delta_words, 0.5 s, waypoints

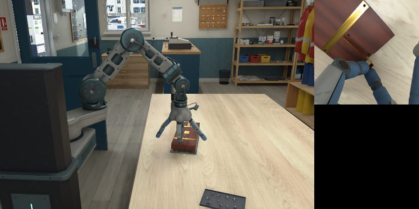R 104 532 1178, 0 100 0, -21 0 -98, 0, tips 0 -8 157, 114 0 147, 0 8 158, -106 0 151. Base. Camera 1374, 0 30 95, 100 1 0

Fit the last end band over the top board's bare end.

R right 4 down 6 near 2 tipaway 1 tipleft 7 open 1t500505498i500500500m500492496r499500500 B500500500
